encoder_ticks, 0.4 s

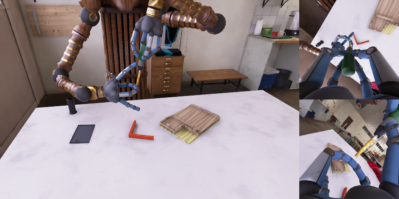R joints 67 37 -92 103 124 -57 9, 593 7 216, 1 100 4, 100 -1 0, 0, tips 0 -8 163, 133 0 167, 0 7 163, -132 0 168. L joints 35 87 -69 112 98 -97 -11, 600 34 397, -1 -24 -97, -4 97 -24, 30, tips 0 25 178, 25 0 178, 0 -24 178, -24 0 178. Torso joints 318. Base. Camera 1467 -108 629, -86 18 -48, 19 98 1
2811,2470,1003,3216,3461,1394,2150,0,0,-8,163,133,0,167,0,7,163,-132,0,168,2448,3035,1263,3318,3168,940,1928,30,0,25,178,25,0,178,0,-24,178,-24,0,178,318,0,0,2048

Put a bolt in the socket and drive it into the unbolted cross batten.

2810,2471,1004,3215,3461,1394,2151,0,0,-7,162,132,0,168,0,5,161,-132,0,168,2448,3035,1264,3318,3168,940,1928,15,4,-2,162,-16,-1,151,1,16,150,10,-1,155,318,0,0,2048
